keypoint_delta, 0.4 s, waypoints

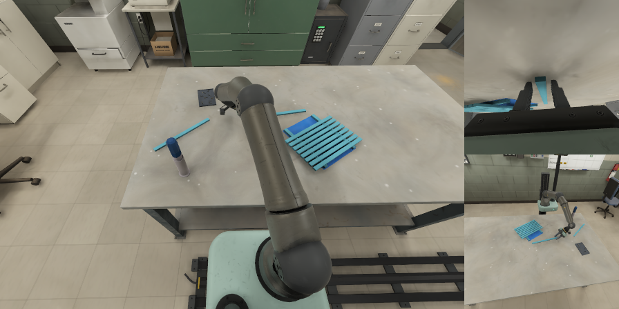R 111 656 709, 68 72 12, -18 0 98, 34. Base. Camera 671, 0 82 57, 100 0 0

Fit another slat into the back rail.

R620467522409555483409555483 B500500500
